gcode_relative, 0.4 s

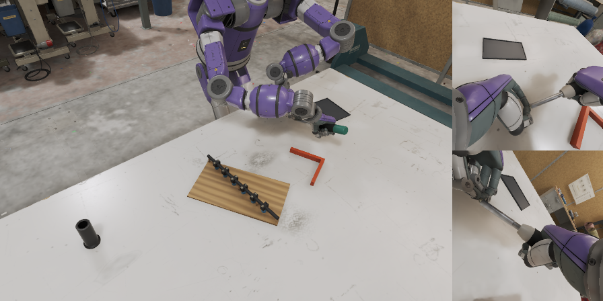R 598 -7 797, 36 3 -93, -9 100 0, 0, tips 35 64 103, 20 38 68, 6 37 67, -10 35 60. L 449 -16 794, 66 -42 -62, -13 -88 46, 0, tips 17 -40 106, 19 -53 107, 7 -44 65, -10 -42 58. Base. Camera 1149 -800 1596, -61 39 -69, 53 85 1

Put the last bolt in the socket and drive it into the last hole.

T1 M100 (middle) -1.4 0.0 0.0
T2 G91 G1 X-1.3 Y0.6 Z1.1 A0.7 B6.4 C-2.9 S0.0
